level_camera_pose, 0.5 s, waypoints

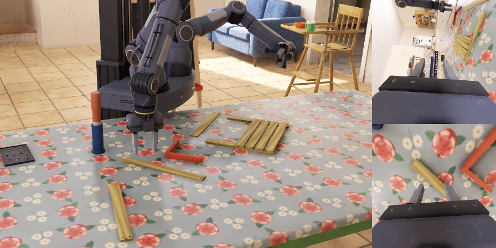R -121 629 1410, -1 100 0, 92 1 38, 52. L 421 465 2035, -33 0 -94, 0 100 1, 46. Base. Camera 1446, 1 36 93, 100 -2 0
R470657603499600500592501538052 L605616759467500406500600501046 B500500500

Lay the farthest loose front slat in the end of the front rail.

R478654598499600500595501468052 L605616759467500406499600501046
